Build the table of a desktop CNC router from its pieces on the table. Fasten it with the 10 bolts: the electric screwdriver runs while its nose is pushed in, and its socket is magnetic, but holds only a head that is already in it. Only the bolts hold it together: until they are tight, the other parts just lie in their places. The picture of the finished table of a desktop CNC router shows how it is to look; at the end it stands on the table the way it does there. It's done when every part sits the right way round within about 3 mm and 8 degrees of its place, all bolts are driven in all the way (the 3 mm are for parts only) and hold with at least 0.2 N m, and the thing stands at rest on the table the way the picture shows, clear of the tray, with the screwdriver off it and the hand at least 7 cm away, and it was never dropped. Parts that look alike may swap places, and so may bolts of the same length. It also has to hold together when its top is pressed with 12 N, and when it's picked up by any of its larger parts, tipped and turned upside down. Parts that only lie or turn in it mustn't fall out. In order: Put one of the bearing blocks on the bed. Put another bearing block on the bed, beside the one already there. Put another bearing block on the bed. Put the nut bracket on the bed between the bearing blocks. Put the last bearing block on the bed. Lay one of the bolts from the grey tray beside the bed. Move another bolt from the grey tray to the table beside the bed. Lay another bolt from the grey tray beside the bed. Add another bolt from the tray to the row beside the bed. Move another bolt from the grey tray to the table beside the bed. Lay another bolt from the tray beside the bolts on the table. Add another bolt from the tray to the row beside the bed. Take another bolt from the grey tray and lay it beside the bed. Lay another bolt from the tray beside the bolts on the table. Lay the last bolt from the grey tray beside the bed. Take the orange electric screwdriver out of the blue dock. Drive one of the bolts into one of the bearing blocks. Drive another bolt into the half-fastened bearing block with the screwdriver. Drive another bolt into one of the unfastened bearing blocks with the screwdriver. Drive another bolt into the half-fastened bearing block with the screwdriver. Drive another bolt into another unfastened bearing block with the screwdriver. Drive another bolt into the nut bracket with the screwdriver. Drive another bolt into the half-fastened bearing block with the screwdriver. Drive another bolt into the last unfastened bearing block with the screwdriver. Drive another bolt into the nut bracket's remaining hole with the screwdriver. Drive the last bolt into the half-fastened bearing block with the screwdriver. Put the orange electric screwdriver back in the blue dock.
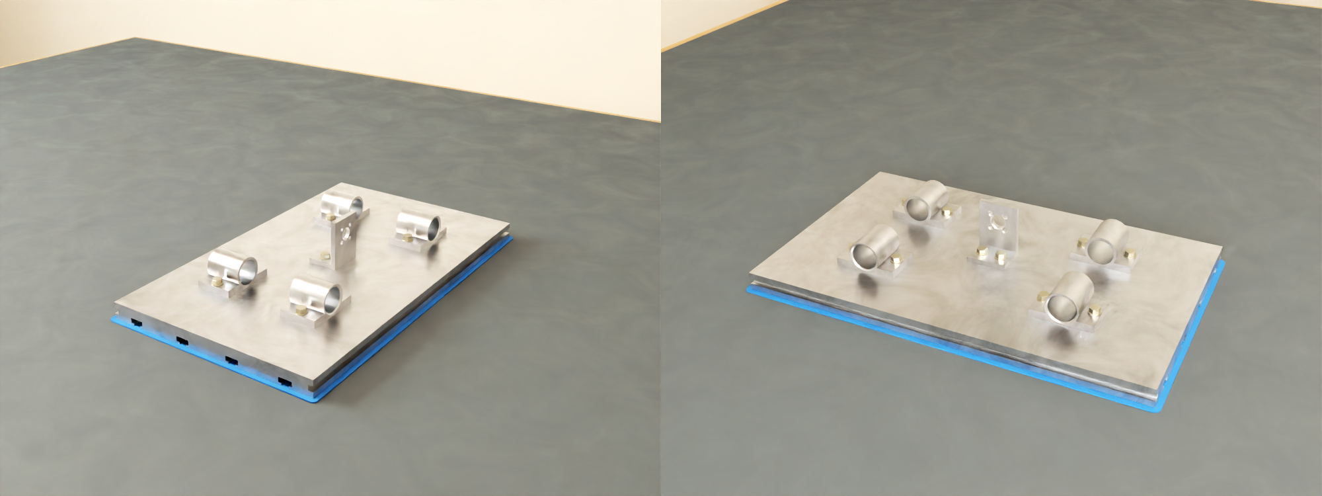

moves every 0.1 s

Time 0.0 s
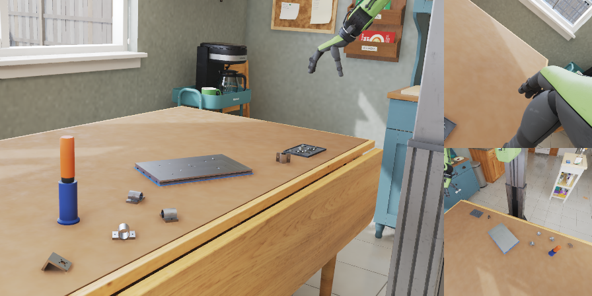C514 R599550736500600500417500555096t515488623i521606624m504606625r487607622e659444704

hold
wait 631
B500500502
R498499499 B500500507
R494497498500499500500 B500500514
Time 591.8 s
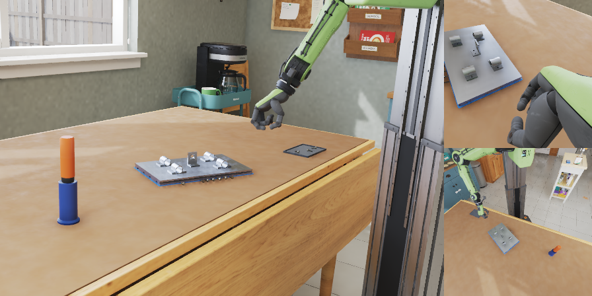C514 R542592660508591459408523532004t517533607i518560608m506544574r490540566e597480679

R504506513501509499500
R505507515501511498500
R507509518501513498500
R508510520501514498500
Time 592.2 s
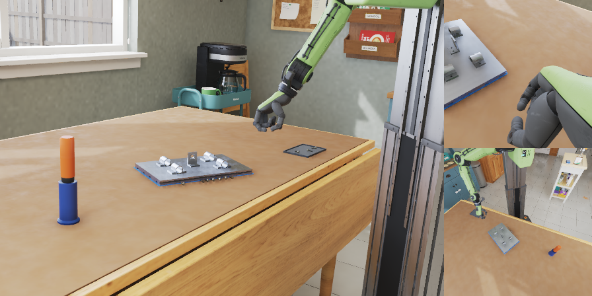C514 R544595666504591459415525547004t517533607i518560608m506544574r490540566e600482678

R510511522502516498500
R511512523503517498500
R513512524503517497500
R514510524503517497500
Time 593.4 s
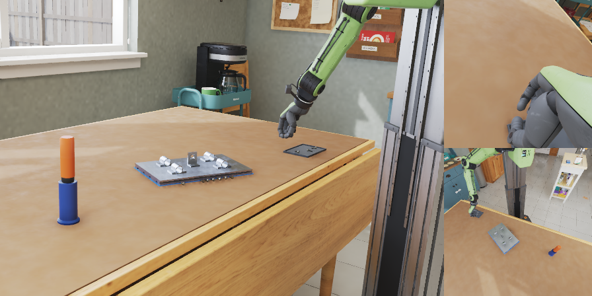C514 R561606696488596475471521593004t517533607i518560608m506544574r490540566e607491671

R520504517505516498500
R522504515506517498500
R523503513506517498500
R523503510505516499500
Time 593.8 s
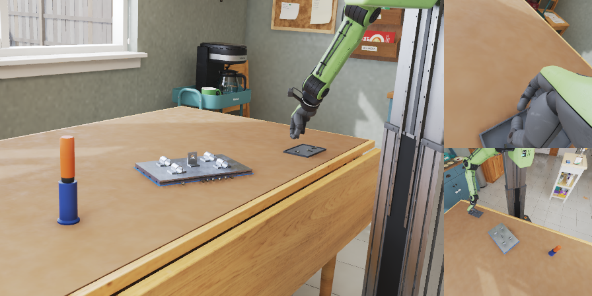C514 R571608705485598487498513599004t517533607i518560608m506544574r490540566e609493669

R523504507505516499500
R523505505505517499500
R522506502505516500500
R520506500504515500500
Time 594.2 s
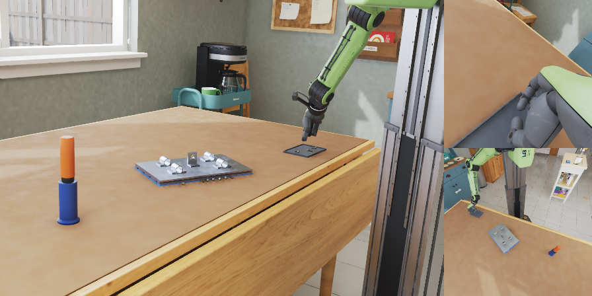C514 R580610708484599497520507598004t517533607i518560608m506544574r490540566e612497666

R518505499504514501500
R516504498503513501500
R515504496502511501500
R514504495502509501500
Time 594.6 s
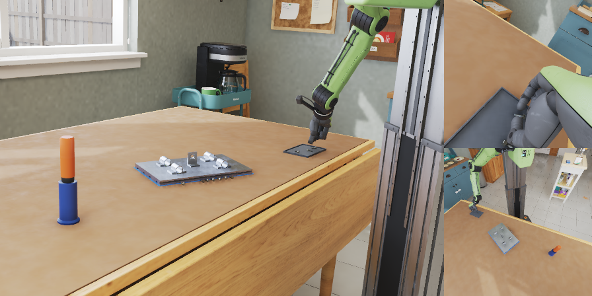C514 R588612708482598506541502591004t517533607i518560608m506544574r490540566e614500663

R512504494502508500500
R509504494501507500500
R505502497501504500500
R502501499
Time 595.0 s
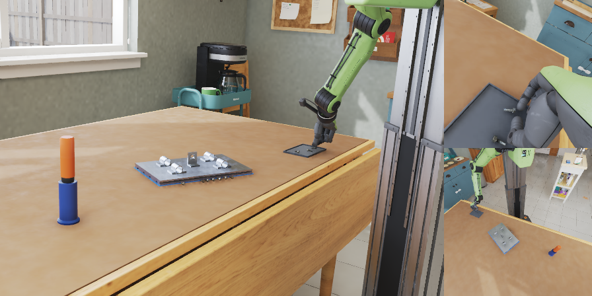C514 R592614706482598509549501587004t517533607i518560608m506544574r490540566e615501661

hold
hold
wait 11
R500500501
R498503506500500501500
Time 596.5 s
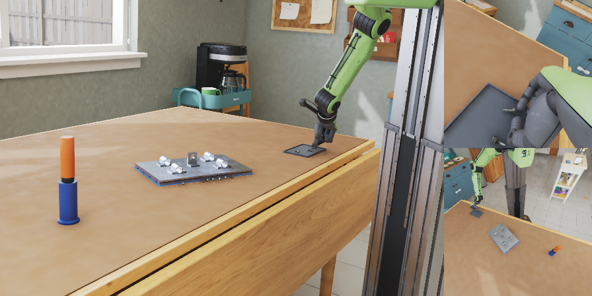C514 R592614706482598509549500587004t517533607i518560608m506544574r490540566e615502661

R495506511
R495507510
R497506506500500500500
R498504503
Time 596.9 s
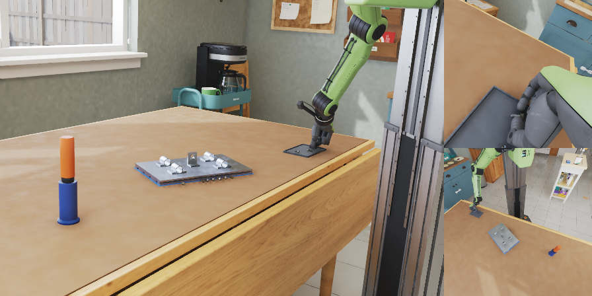C514 R590617710481598510549501587004t517533607i518560608m506544574r490540566e612505659

R499503501
R499503500
hold
R499503500
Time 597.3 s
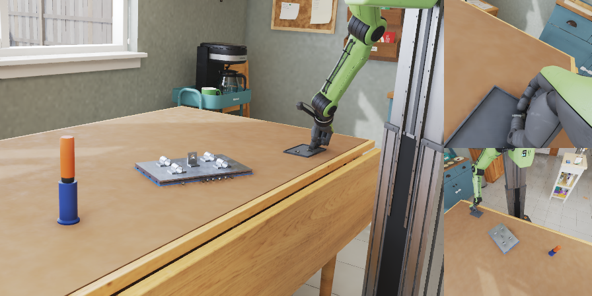C514 R590618710482598510549500587004t517533607i519560607m506544574r490540566e611506659

hold
Ri499501501
R499502499
Ri499502502
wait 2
Rt500505500i500496501
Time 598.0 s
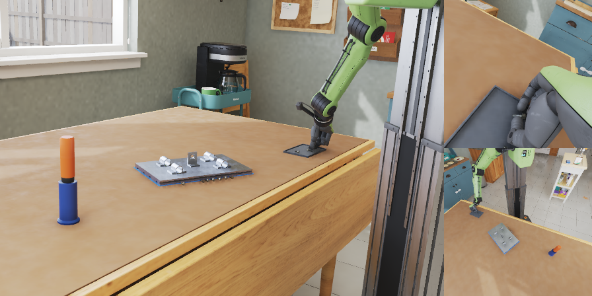C514 R590618710482598510549500587004t517533607i518560608m506544574r490540566e611507659

R500502500
R500501500i501495500
Ri501495500
Rt500501500i501495500
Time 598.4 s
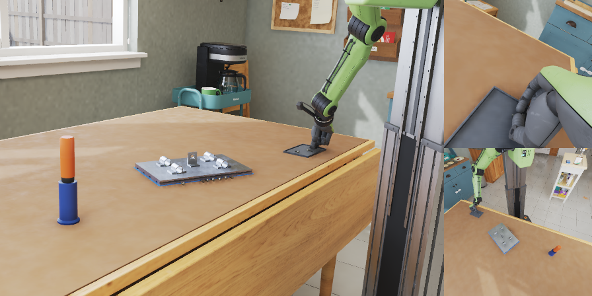C514 R590617711482598510549500587000t518538607i519555608m506544574r490540566e611506659

Rt500501500i500495500
Rt500503500
Rt500504500
Rt500501499i500498499
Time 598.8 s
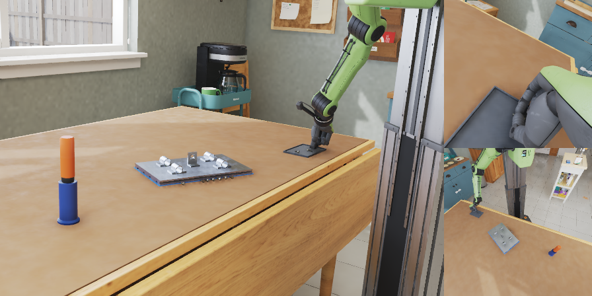C514 R590617710482598510549500587000t517539607i519553609m506544574r490540566e611506659

Rt500503497i501495497m500500497r500500498
Rt500504496i501494496r500500497
R500500499500500500500t501505497m500500497
R500497499m500500497r500500497
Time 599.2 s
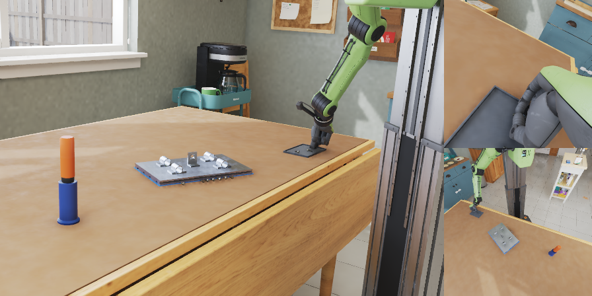C514 R590617710482598510549500587000t517539606i519552608m507544571r490540563e611506659

R500493500m500500497r500500497
R500490500m500500497
R500493499500500500500m500500497r500500497
Rm500500497
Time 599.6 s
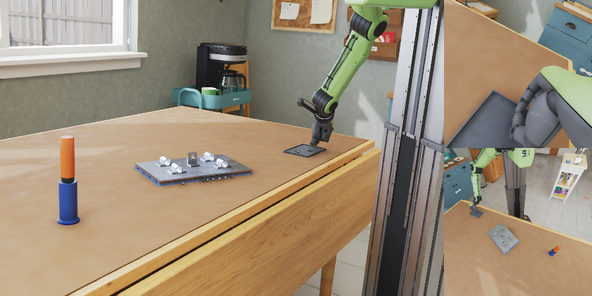C514 R590614710481598511549500587000t518539606i519552608m507544567r490540560e612503661

Rm500500497r500501497
R500500501500500500500m500500497
Rm500500497r500501498
Rm500501498r500501498
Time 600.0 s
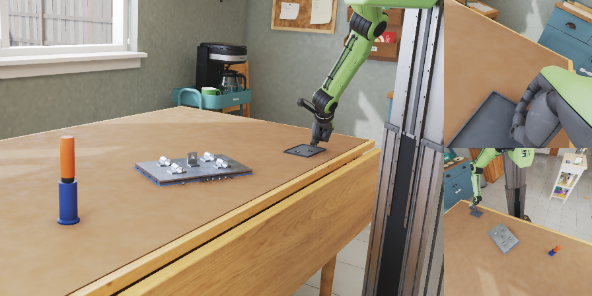C514 R590614710481598511549500587000t518539606i519552608m507544563r490542557e612503661

hold
Rr500501499
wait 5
R499500499
R496498498500499501500
R491496497
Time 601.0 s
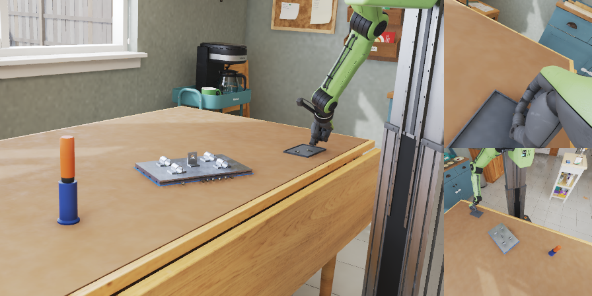C514 R588614710480598510548500588000t518539606i519552608m507545563r490543556e612503661

R486493495500498501500
R482492491500497501500
R478491484499497502500
R474491477498497503500
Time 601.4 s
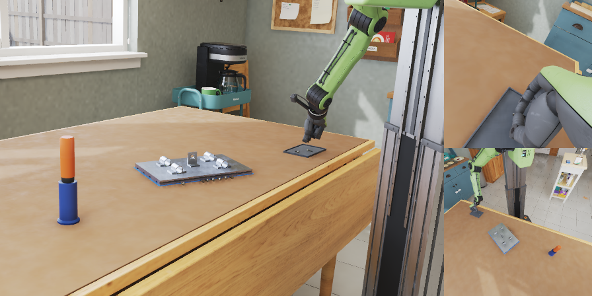C514 R581611706479597509545502589000t518539606i519552608m507545563r490543556e612500663

R472491471498498502500
R471492465498498502500
R471492460497499502500
R472491458497500503500
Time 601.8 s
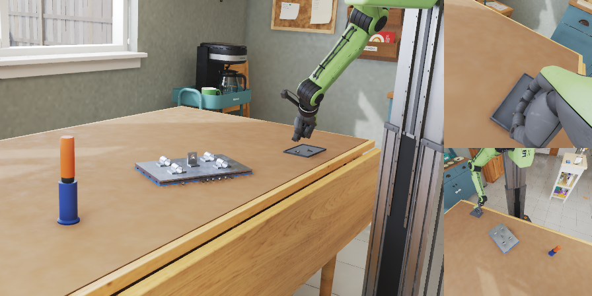C514 R570607691476597505543506590000t518539606i519552608m507545563r490543556e613499664

R472490457497501503500
R472490455496502502500
R472490454496503502500
R473489455496503502500
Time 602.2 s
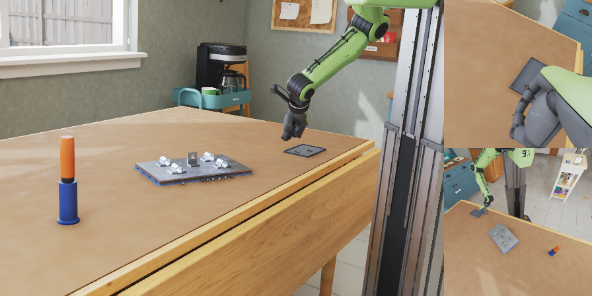C514 R558602671472596501545512588000t518539606i519552608m507545563r490543556e613504659

R472489455496505502500
R470491456495507503500
R469493457495509503500
R469496458495510502500
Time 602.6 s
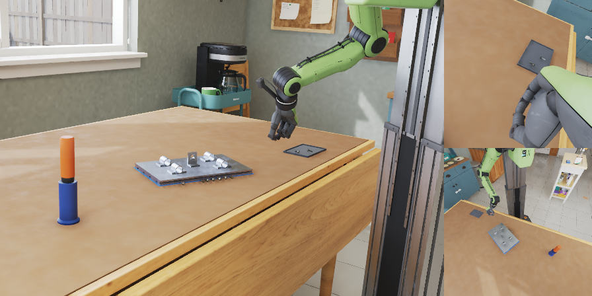C514 R546598652469595498553519582000t518539606i519552608m507545563r490543556e611515650

R467501459494512501500
R466507460493513500500
R467513462493513499500
R470517465493512498500
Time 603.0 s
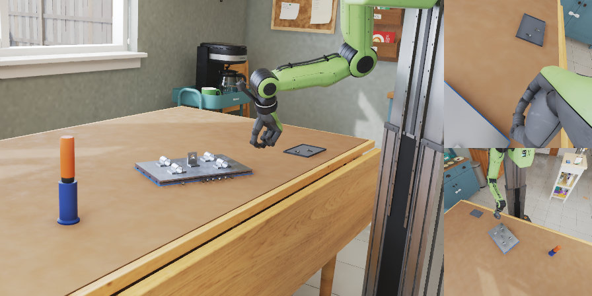C514 R531601633468595494569527567000t518539606i519552608m507545563r490543556e599529634

R474519469494511498500
R478520472495510498500
R482519476496508498500
R484517479496507498500
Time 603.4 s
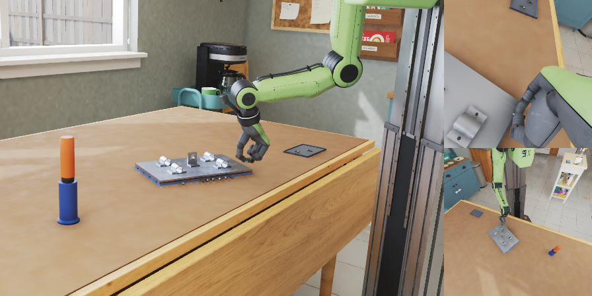C514 R522610621471595492578529555000t518539606i519552608m507545563r490543556e587535621

R486515482497506498500
R488512484498505498500
R493508490498503499500
hold
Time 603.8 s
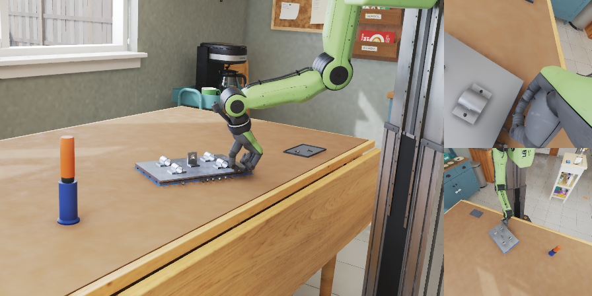C514 R518614616473596491582528549000t518539606i519552608m507545563r490543556e579537615

hold
R500499500500500500500
hold
hold
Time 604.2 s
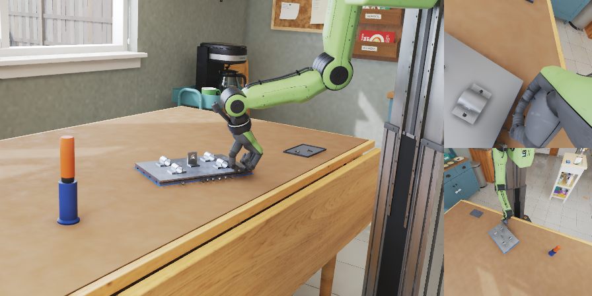C514 R518614616473596491582528549000t518539606i519552608m507545563r490543556e579537615

R500500500
hold
R500501500
R500503501
R499505501t500504498
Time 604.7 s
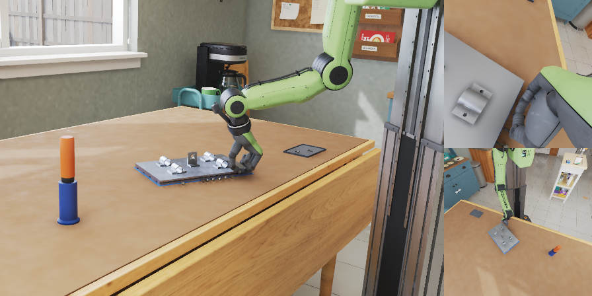C514 R518615616473596491582528549000t518539606i519552608m507545563r490543556e579537615

R499505501500499500500
R500504501
R501503500
R501502500
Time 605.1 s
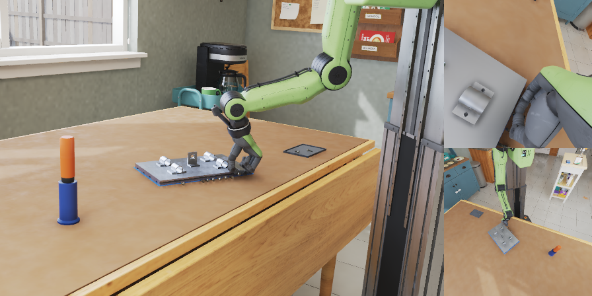C514 R518617616473596490582528550000t518539606i519552608m507545563r490543556e578537614

R500502500
Rt500502499i501497498
Rt501500500i500499500
Rt500498500i500502500
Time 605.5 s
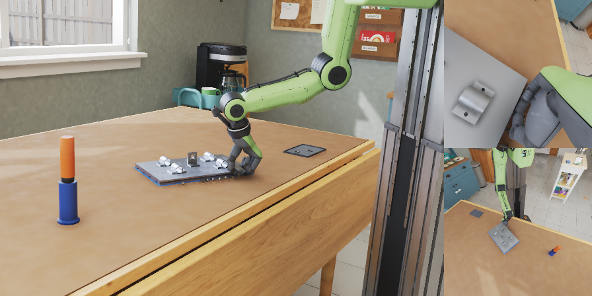C514 R518617616473596490582528550000t518538606i519552608m507545563r490543556e578537614

Rt500497500i499503500
Rt499496500i499505500
Rt500498500i499505500m500499505r500498504
Rm500500506r500497506
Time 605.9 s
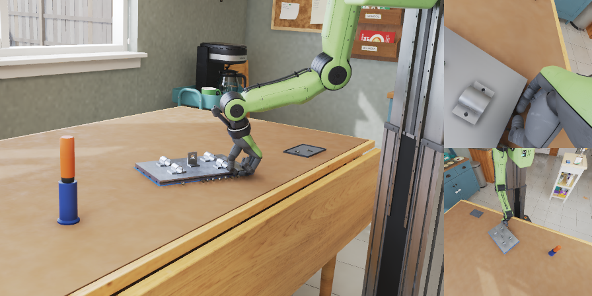C514 R518617616473596490582528550001t517535606i518558608m507544566r490541558e578537614

Rm500500506r500498508
Rm499501504
Rr500500504
Rm500500502
Rm500500502
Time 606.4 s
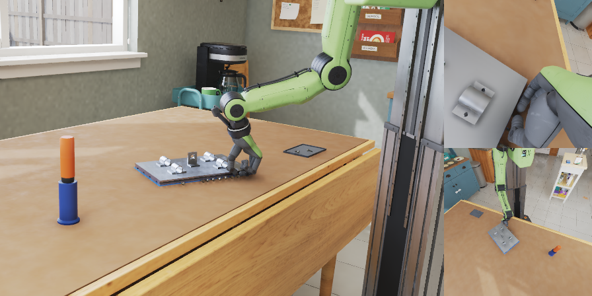C514 R518617616473596490582528550002t518535606i518559608m506545571r490540565e578537614

Rm500500502r500500501
Rm500500502
hold
hold
Rm500499501
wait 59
R501496499
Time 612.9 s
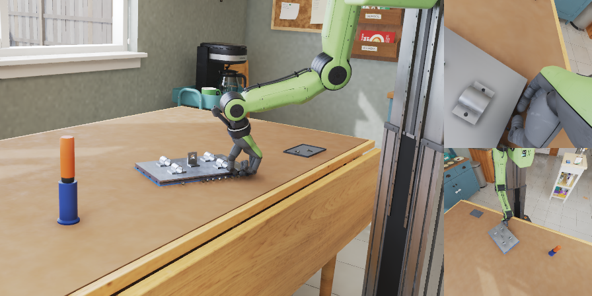C514 R518617616473596490582528550001t518535606i518559608m506543574r490540566e578537614

R502490499500499499500t500499500i500501500
R505484499500497498500
R508480499500495498500
R514477502500493497500t500499500i500501500
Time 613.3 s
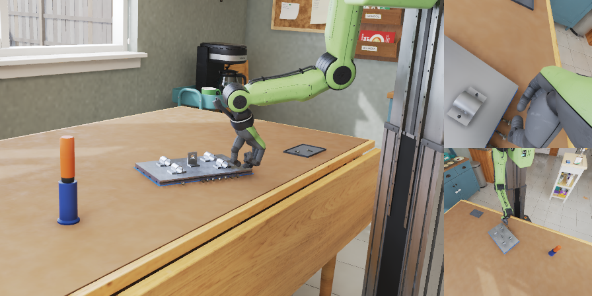C514 R521610616476596489580526554002t518534606i518560608m506543574r490540566e581537616

R519475507500491496500
R525477515501488495500
R528480525503487494500
R529485533505486494500
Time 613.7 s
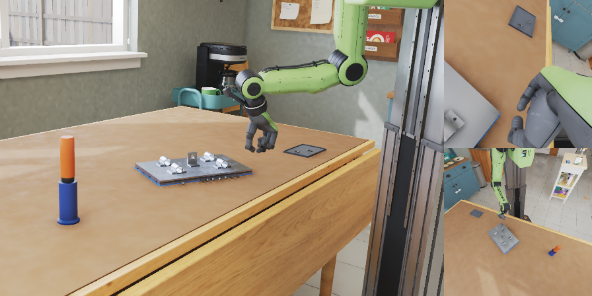C514 R532600624485598489571518568003t518534606i518560608m506543574r490540566e591534623

R529489537505486495500
R529493539506487496500
R527496541506487496500
R526499542506488496500
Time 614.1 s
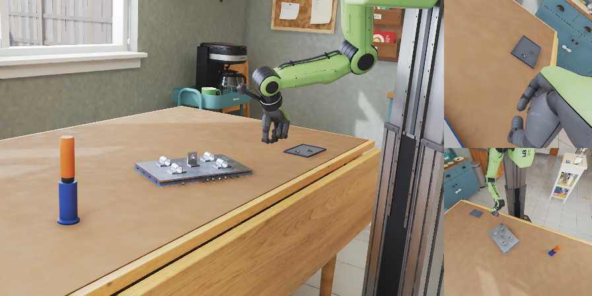C514 R544598642493600495556508582003t518534606i518560608m506543574r490540566e600527637

R524501543506488497500
R523503543506489498500
R523505543506491498500
R524507543505492499500
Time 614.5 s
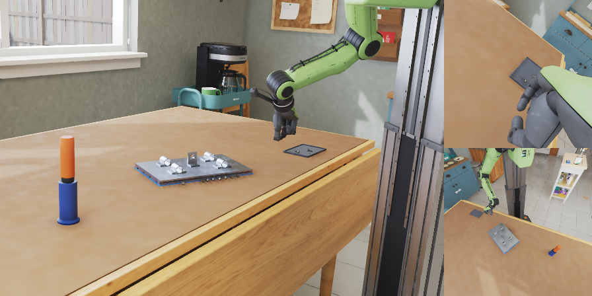C514 R553600661496600503543499590003t518534606i518560608m506543574r490540566e607517650

R525509542504493500500
R527511541503495501500
R530512541503497501500
R532512538502500502500
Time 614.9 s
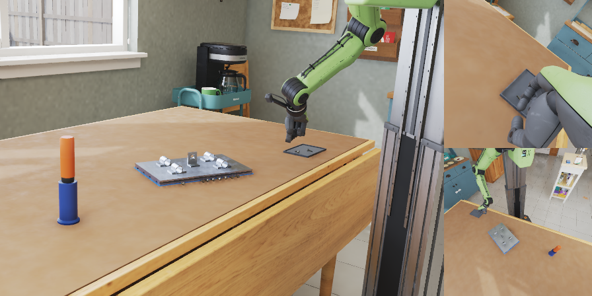C514 R565605679494600507537496593003t518534606i518560608m506543574r490540566e610508658

R531513533501502503500
R529513528501503504500
R529512524500504504500
R529510519500505504500
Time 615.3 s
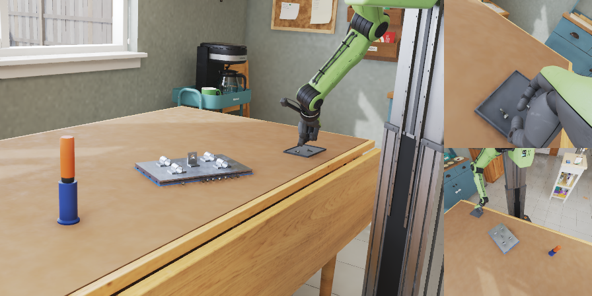C514 R577611691489599507542498591003t518534606i518560608m506543574r490540566e613504660

R527508513500506504500
R524507510500506503500
R520506508500505502500
R513503505500503502500
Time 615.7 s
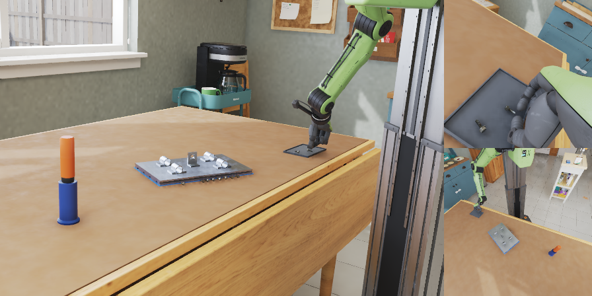C514 R586614695485599508549500587003t518534606i518560608m506543574r490540566e616503659

hold
R501500500
hold
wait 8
R498502503
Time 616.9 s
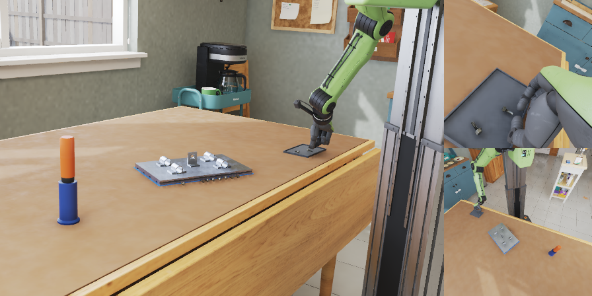C514 R587614696485599508549501587003t518534606i518560608m506543574r490540566e616502659

R495505508501500500500
R494506509
R496506506
R498505503
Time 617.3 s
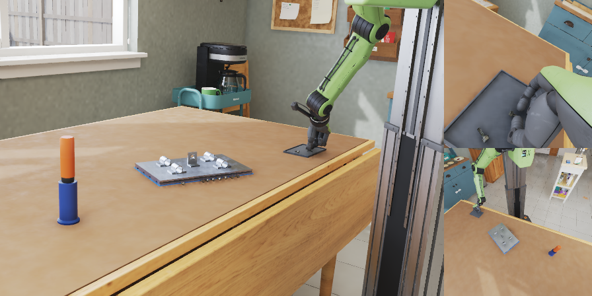C514 R585616699485598509549500587003t518534606i518560608m506543574r490540566e613505658

R499504501
R499503500
R499503499
R500502500
